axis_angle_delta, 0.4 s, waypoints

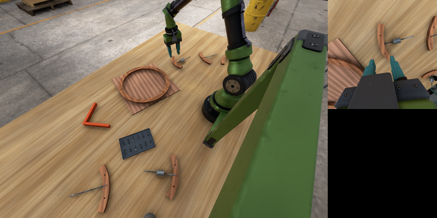R 407 -165 102, -12 -14 -98, -55 -81 18, 44. Camera 23 444 534, 34 -44 -83, -79 -61 0

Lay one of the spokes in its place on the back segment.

position: 1.3 -2.7 0.5; rotation: -0.04 0.38 0.92 4.5
